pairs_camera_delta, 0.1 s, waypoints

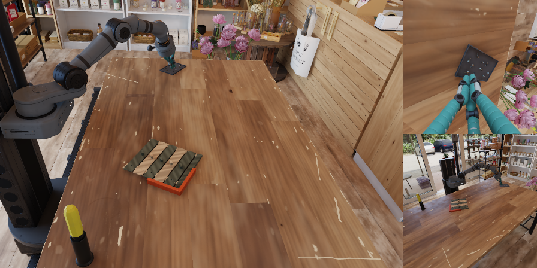R -167 -396 1766, 14 41 90, -64 -66 40, 2. Base. Camera 802, 6 -80 -60

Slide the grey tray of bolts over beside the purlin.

position x=+1 y=+12 z=+9 rotation rx=+0.1 ry=+0.4 rz=+0.0 grip=-2 | base forward=+0 left=+1 turn_left=+0.0
